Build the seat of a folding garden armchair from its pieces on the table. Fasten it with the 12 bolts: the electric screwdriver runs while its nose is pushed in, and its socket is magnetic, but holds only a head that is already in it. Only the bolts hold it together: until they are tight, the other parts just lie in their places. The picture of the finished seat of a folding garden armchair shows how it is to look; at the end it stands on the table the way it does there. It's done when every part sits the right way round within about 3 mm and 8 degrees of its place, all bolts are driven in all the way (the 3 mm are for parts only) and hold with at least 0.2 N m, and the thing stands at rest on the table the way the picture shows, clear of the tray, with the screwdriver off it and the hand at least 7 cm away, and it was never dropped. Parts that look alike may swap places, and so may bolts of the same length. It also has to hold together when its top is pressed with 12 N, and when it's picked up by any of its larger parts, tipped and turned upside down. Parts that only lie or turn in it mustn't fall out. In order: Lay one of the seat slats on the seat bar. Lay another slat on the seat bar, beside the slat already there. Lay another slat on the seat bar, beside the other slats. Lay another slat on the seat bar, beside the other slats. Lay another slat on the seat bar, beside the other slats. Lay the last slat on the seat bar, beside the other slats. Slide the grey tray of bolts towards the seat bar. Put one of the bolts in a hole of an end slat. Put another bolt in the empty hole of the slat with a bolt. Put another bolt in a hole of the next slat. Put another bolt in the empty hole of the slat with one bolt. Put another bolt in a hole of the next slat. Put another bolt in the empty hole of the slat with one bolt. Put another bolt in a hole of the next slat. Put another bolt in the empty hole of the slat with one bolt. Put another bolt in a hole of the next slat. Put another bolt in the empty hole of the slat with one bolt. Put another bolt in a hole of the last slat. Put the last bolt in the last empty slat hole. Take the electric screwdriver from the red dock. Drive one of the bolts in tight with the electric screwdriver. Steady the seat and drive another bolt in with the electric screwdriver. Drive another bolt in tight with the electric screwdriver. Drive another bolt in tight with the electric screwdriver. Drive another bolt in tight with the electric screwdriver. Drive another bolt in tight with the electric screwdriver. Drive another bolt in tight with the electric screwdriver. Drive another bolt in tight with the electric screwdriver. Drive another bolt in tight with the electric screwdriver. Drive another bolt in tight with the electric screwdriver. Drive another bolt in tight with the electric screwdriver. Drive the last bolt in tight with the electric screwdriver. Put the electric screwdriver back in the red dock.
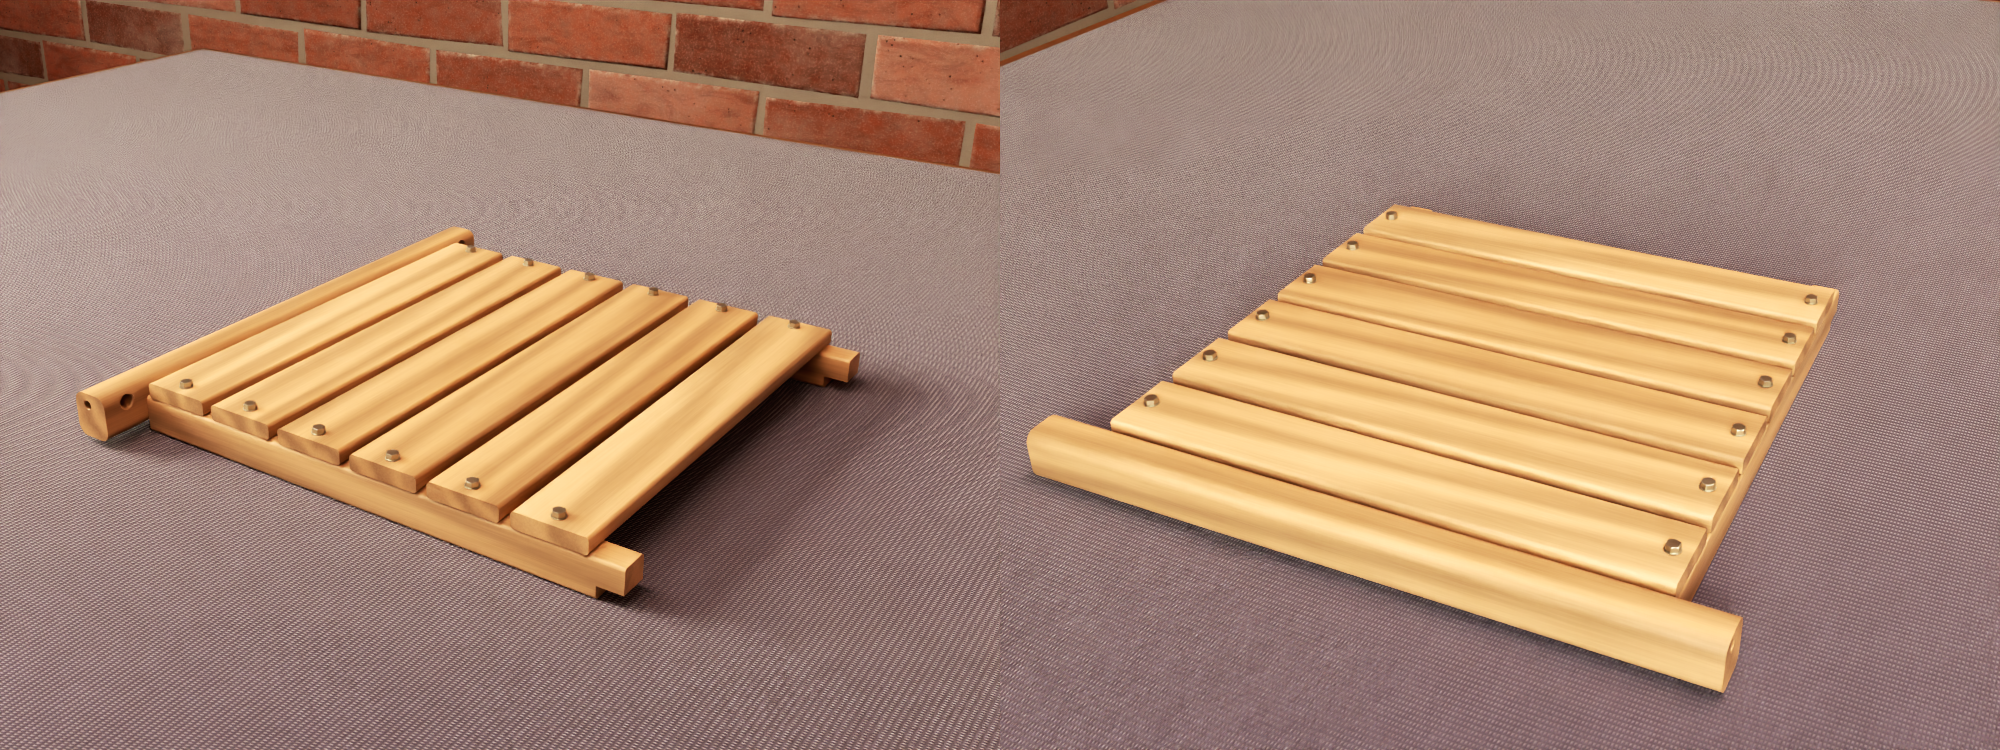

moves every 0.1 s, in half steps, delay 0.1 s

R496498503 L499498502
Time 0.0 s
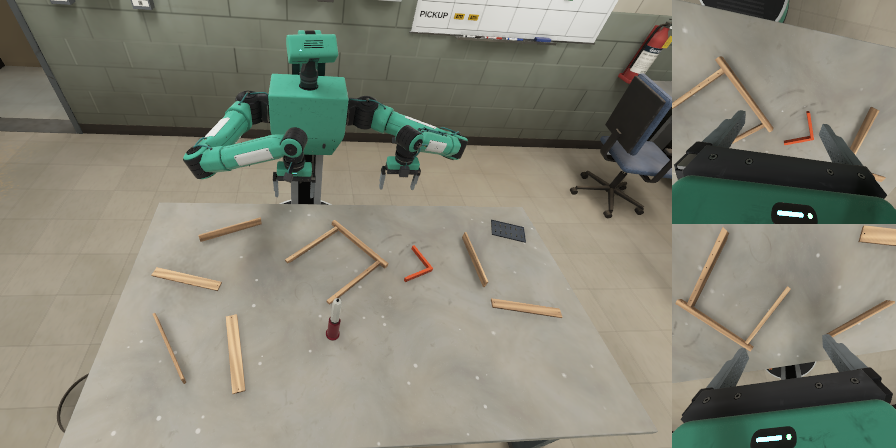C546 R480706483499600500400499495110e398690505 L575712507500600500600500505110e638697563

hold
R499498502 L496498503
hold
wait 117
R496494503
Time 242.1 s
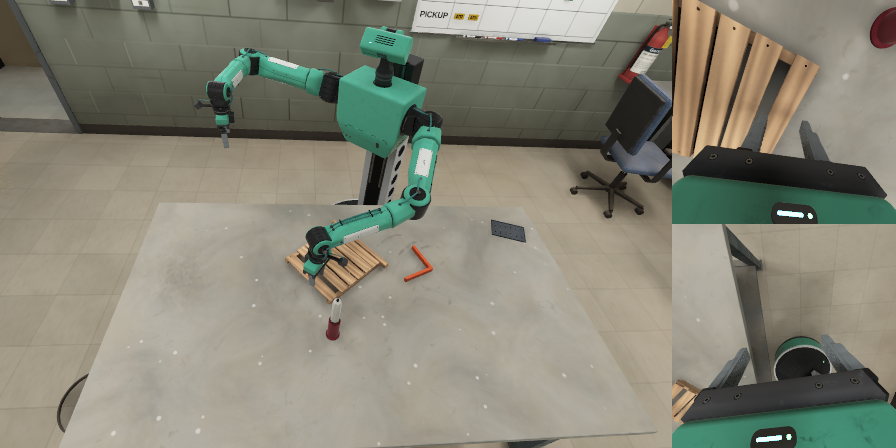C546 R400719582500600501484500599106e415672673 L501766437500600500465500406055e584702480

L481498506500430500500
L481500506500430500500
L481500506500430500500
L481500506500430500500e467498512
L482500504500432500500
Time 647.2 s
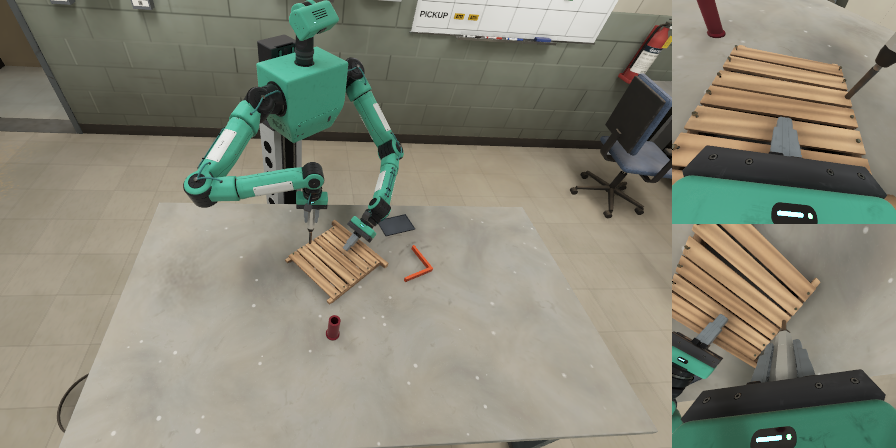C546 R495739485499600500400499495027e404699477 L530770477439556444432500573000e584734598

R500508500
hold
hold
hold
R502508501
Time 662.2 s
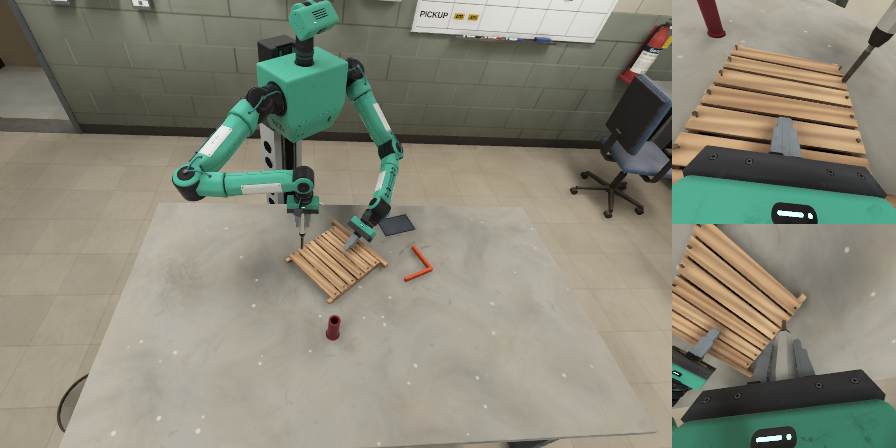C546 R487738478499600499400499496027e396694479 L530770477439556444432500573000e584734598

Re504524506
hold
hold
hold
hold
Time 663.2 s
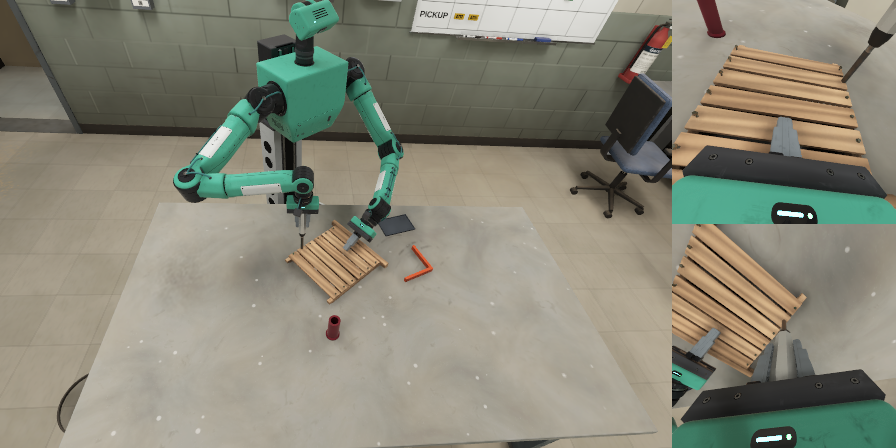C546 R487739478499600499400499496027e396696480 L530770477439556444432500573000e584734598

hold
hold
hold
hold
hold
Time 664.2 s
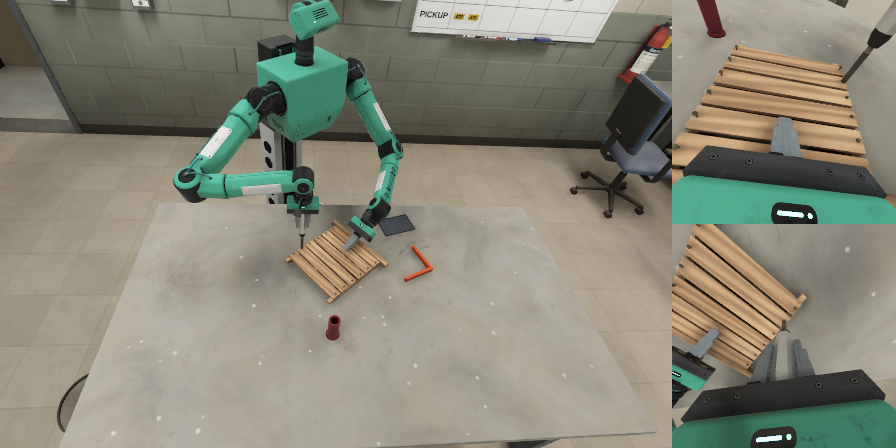C546 R487739478499600499400499496027e396696480 L530770477439556444432500573000e584734598

R499506502
R501508503
hold
hold
R499506502
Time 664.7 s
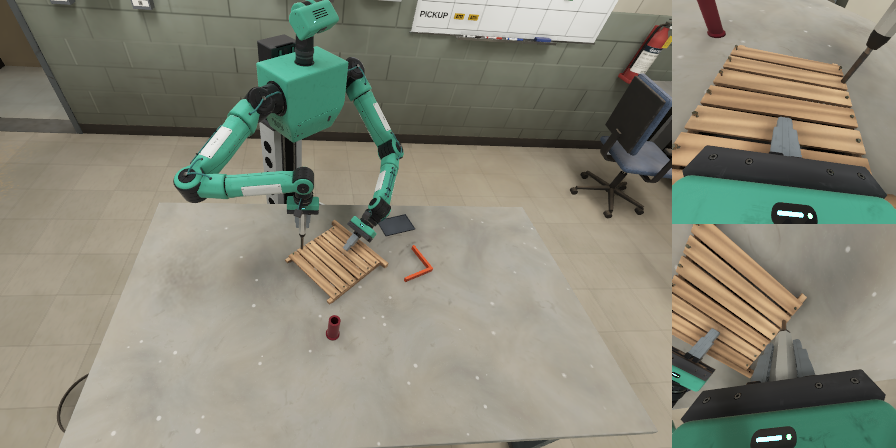C546 R487739478499600499400499496027e396697480 L530770477439556444432500573000e584734598

R499508502
hold
hold
R501508503
hold
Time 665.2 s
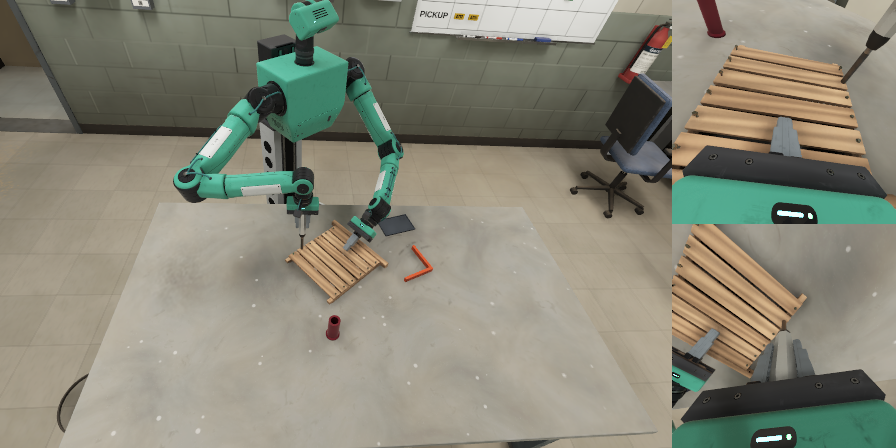C546 R487740478499600499400499496027e396697480 L530770477439556444432500573000e584734598

hold
hold
R499508502
hold
hold
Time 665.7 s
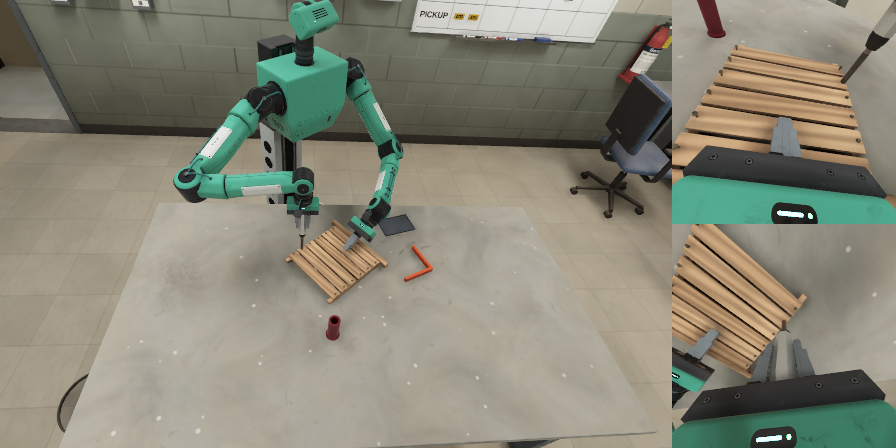C546 R487740478499600499400499495027e396697481 L530770477439556444432500573000e584734598

hold
R501510503
hold
R501508503
hold
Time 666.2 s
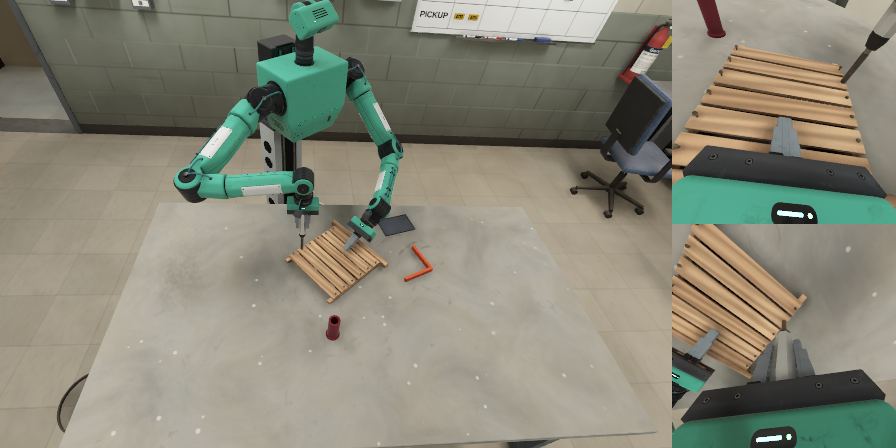C546 R487740478499600499400499495027e396697480 L530770477439556444432500573000e584734598

hold
hold
hold
hold
hold
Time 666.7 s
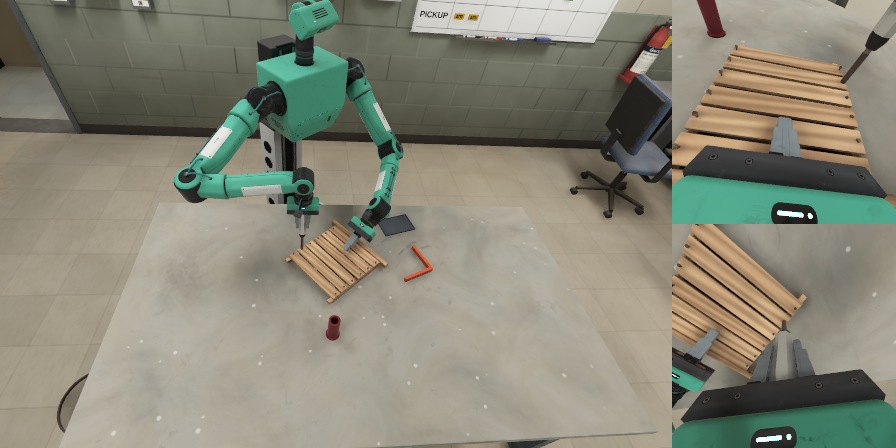C546 R487740478499600499400499496027e396697480 L530770477439556444432500573000e584734598

hold
hold
R499510502
hold
hold
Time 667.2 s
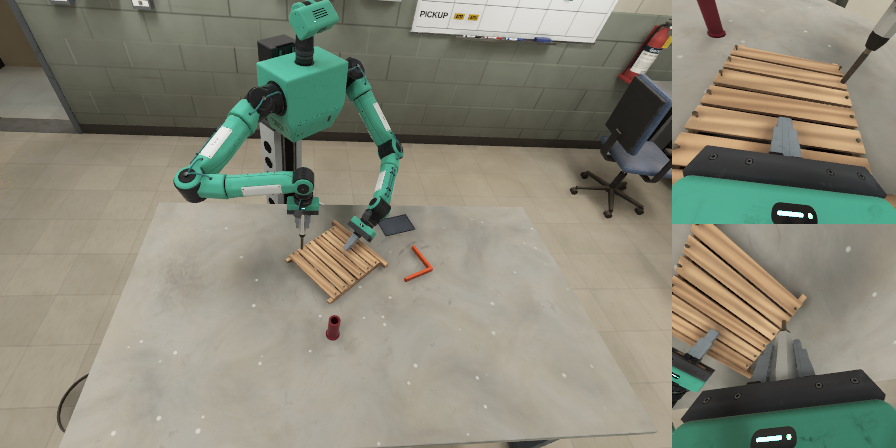C546 R487740478499600499400499496027e396697480 L530770477439556444432500573000e584734598

hold
hold
hold
R501508503
R501504503
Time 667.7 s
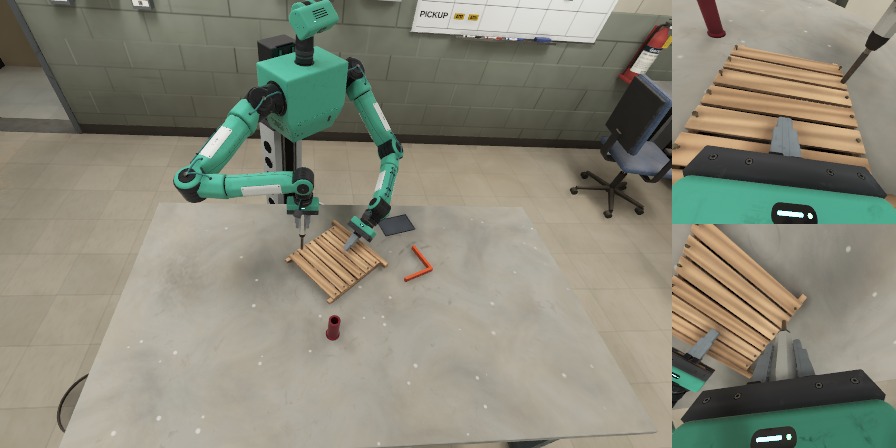C546 R487740478499600499400499496027e396697480 L530770477439556444432500573000e584734598

R501498503
R499490502
R499482502
R498474499
R494470490
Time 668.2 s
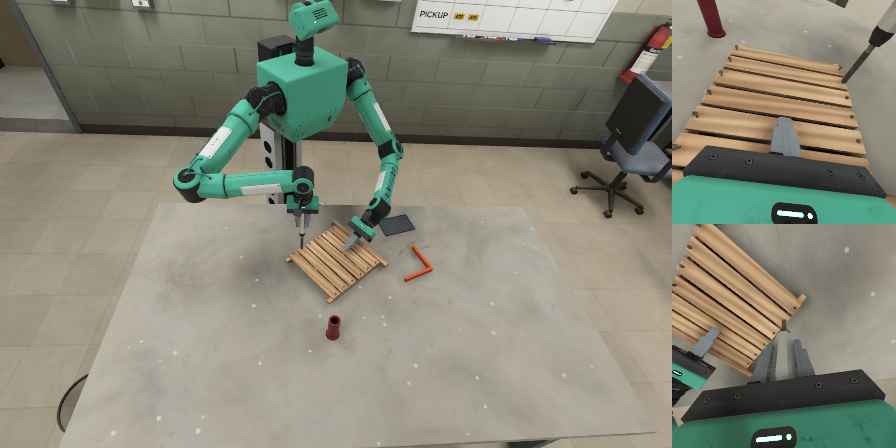C546 R487736477499600500400499496027e396696480 L530770477439556444432500573000e584734598

R485476477
R477484470
R479490471
R487496482
R495498493
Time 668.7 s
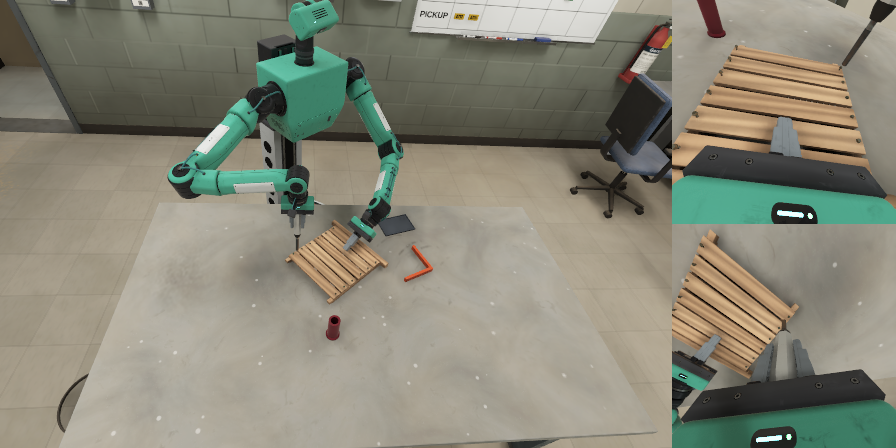C546 R482733471499600500400499496027e392692481 L530770477439556444432500573000e584734599

hold
R502496501501500498500
hold
hold
hold
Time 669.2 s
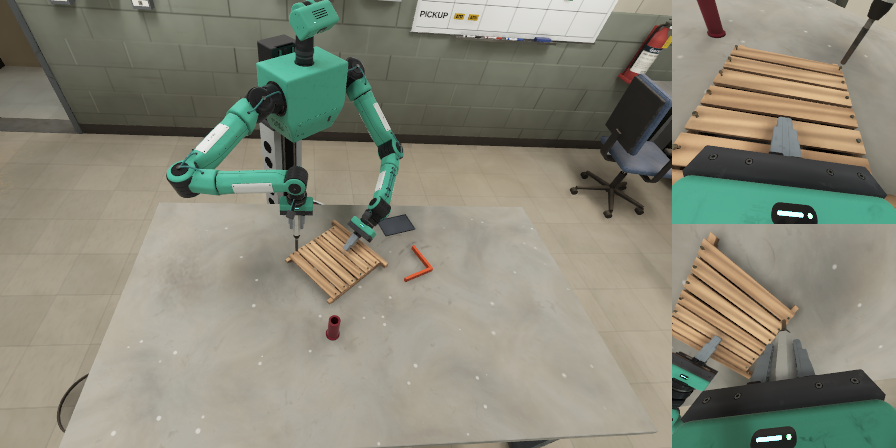C546 R482733470500600500400500496027e391691481 L530770477439556444432500573000e584734599

hold
hold
hold
hold
hold
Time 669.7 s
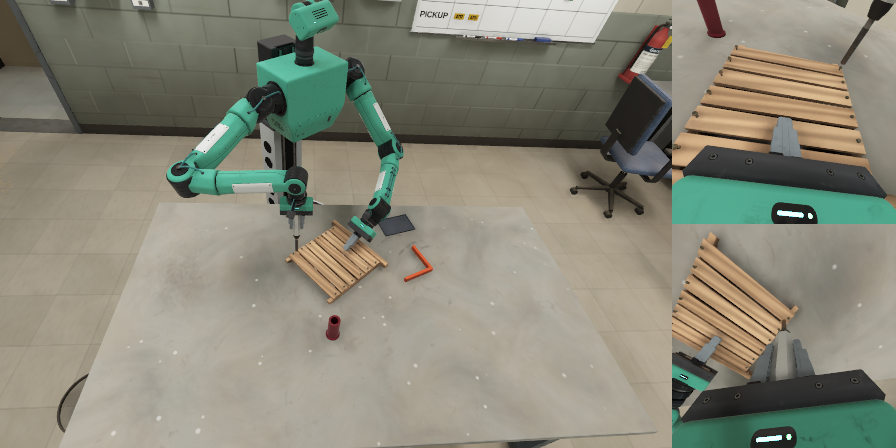C546 R482733470500600500400500496027e391691481 L530770477439556444432500573000e584734599

hold
hold
hold
hold
hold
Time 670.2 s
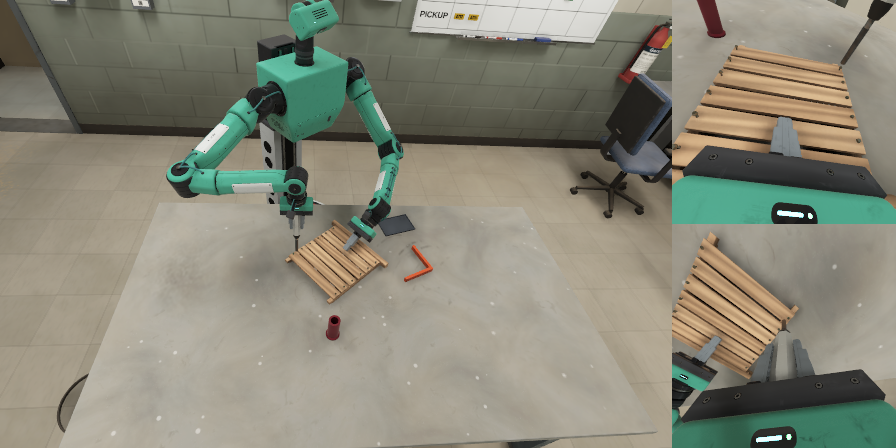C546 R482733470500600500400500496027e391691481 L530770477439556444432500573000e584734599

R499498502
R495500502
R492504503
R487506503499500502500
R487508500
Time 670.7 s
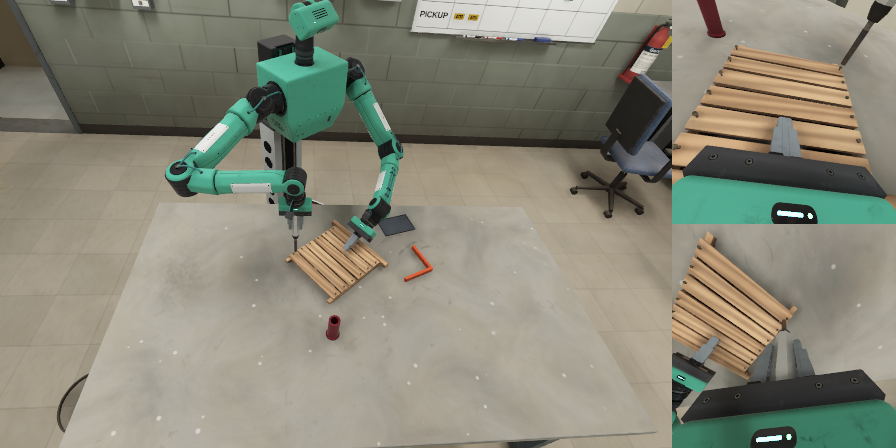C546 R481734471499600500400499495027e390691482 L530770477439556444432500573000e584734599

R491506500
R497504501
hold
hold
hold
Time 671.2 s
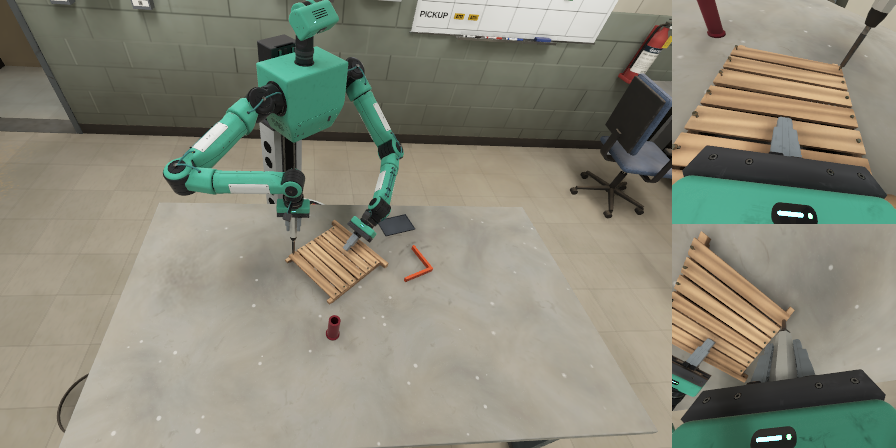C546 R479736470499600500400499496027e389690483 L530770477439556444432500573000e584734599

hold
hold
R502498501
R502502501
R502504501
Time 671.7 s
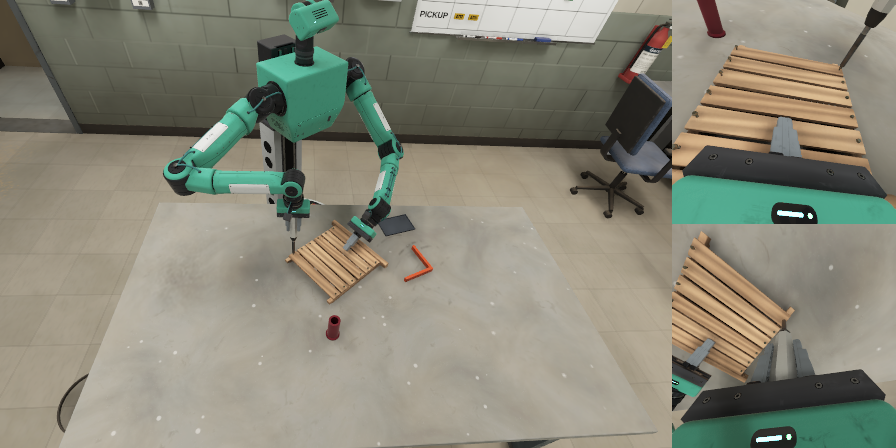C546 R480736470499600500400499495027e389691483 L530770477439556444432500573000e584734599

R502504501
R500502500
R499504502
hold
R502504501498500499500
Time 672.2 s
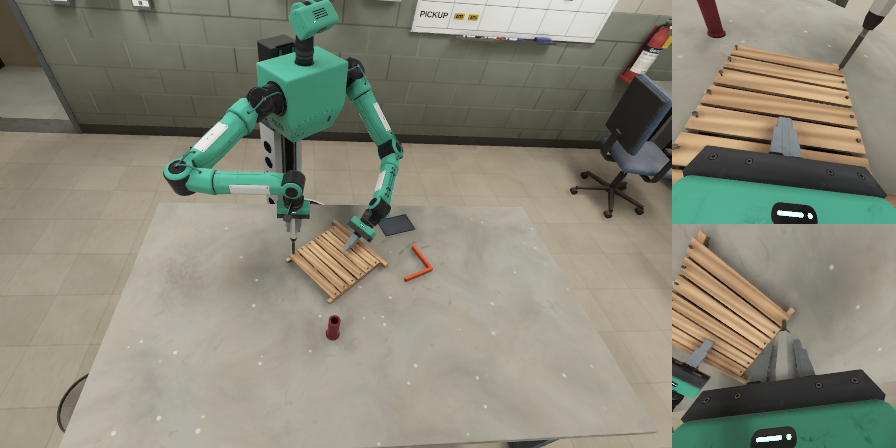C546 R479737470499600500400499495027e389691483 L530770477439556444432500573000e584734599

R502504501
R499504502
hold
hold
R500504500
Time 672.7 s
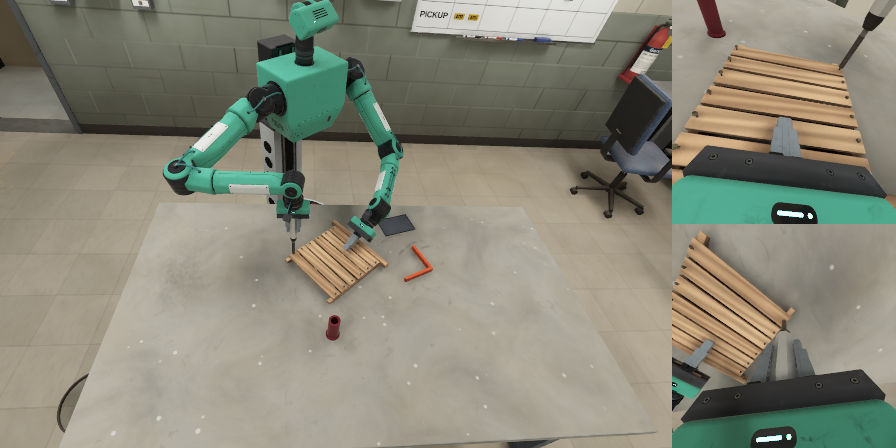C546 R479737470499600499400499495027e388690483 L530770477439556444432500573000e584734599

hold
hold
R502506501
hold
hold
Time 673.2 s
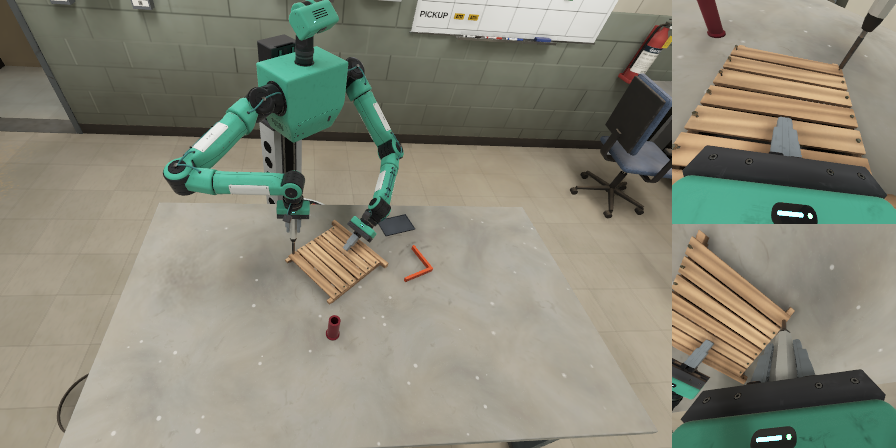C546 R479738470499600500400499495027e389691483 L530770477439556444432500573000e584734599

hold
hold
R500504500
hold
hold
